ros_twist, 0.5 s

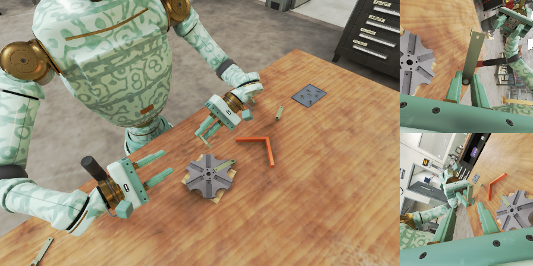R 490 -105 259, 0 98 -18, 66 -13 -74, 40. L 448 50 199, -4 -90 -44, -53 -35 77, 17. Base. Camera 772 -174 712, -51 34 -79, 63 77 -7

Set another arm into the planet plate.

right_twist: {linear: {x: -0.077, y: -0.204, z: -0.091}, angular: {x: -0.67, y: -0.70, z: 0.28}}
right_gripper: {position: 0.039}
left_twist: {linear: {x: -0.048, y: 0.057, z: -0.162}, angular: {x: 1.31, y: -0.08, z: -0.14}}
left_gripper: {position: 0.000}
cmd_vel: {linear: {x: 0.000, y: 0.000}, angular: {z: 0.000}}
